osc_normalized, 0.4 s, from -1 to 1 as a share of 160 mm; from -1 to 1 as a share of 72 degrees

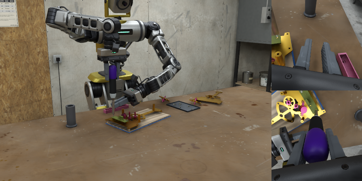R 506 -246 206, -3 0 -100, 0 -100 0, 34. L 430 -204 56, -7 -94 -34, -99 10 -8, 20. Base. Camera 1568 -702 450, -85 46 -25, 47 88 -1

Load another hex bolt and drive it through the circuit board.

[0.000, -0.002, -0.016, 0.000, 0.000, 0.000, 1.00, 0.000, 0.000, 0.000, 0.000, 0.000, 0.000, 0.64, 0.000, 0.000, 0.000]
